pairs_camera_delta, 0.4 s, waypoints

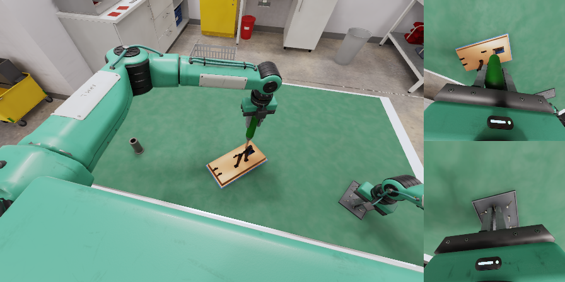R 602 267 725, 0 57 82, -61 -65 45, 7. L 161 -68 683, 0 56 83, 99 -10 6, 33. Base. Camera 766, 0 -57 -82

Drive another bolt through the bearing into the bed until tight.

R: position x=+1 y=+1 z=+1 rotation rx=+0.1 ry=+0.0 rz=+0.0 grip=+1 | L: position x=+0 y=-1 z=-1 grip=-10
